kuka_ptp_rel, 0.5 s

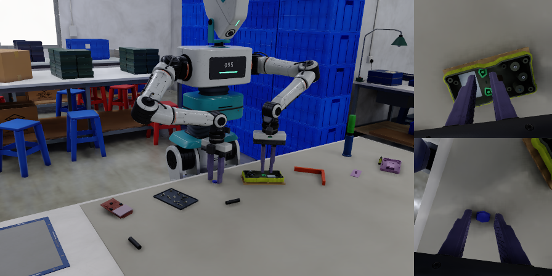R joints 60 46 -96 126 -123 81 -22, 298 -164 778, 0 0 -100, 97 25 -1, 40. L joints 91 12 -116 95 -92 64 -135, 410 23 819, 0 0 -100, -62 -79 0, 23. Torso joints 389. Base. Camera 1413 -984 1401, -78 54 -31, 56 83 3

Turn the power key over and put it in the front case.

R: PTP_REL {A1 -0.17, A2 -0.14, A3 -0.10, A4 -0.19, A5 -0.22, A6 -0.13, A7 0.04}
R: GRIP(48.9)
